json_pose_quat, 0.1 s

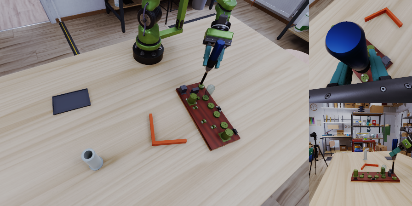R 347 76 180, 55 -52 -66, -69 -72 -1, 36. Camera 622 -380 588, -45 34 -83, 52 85 7
{"arm": {"position": [0.347, 0.076, 0.180], "rotation": [0.151, 0.845, -0.340, 0.385], "gripper": 0.036}}

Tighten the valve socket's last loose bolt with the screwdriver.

{"arm": {"position": [0.347, 0.077, 0.179], "gripper": 0.001}}
